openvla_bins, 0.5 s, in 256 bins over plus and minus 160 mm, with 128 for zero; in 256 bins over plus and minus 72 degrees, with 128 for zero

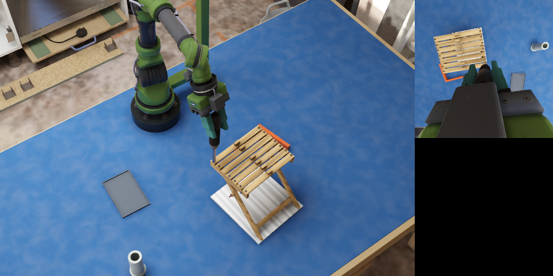R 25 -24 1540, 24 79 56, -74 52 -42, 32. Camera 1605, 0 -59 -81

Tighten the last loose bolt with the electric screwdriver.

128 128 128 128 128 128 1
